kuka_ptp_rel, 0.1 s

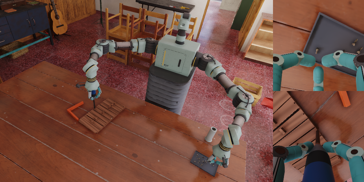R joints 93 53 -96 80 -122 106 -23, 546 -401 125, -1 -2 -100, -96 -27 2, 22, tips 0 -18 145, 15 9 146, -19 9 146. L joints 77 54 -86 66 -124 97 -61, 550 469 33, 0 0 -100, 73 -68 0, 13, tips 0 15 132, 12 -7 132, -13 -7 132. Torso joints 305. Base. Camera 1289 244 997, -71 -30 -64, -45 89 8

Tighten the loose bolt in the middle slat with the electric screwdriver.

R: PTP_REL {A1 0.54, A2 -1.05, A3 -1.00, A4 0.57, A5 -1.48, A6 0.83, A7 1.21}
R: GRIP(6.7)
L: GRIP(13.3)
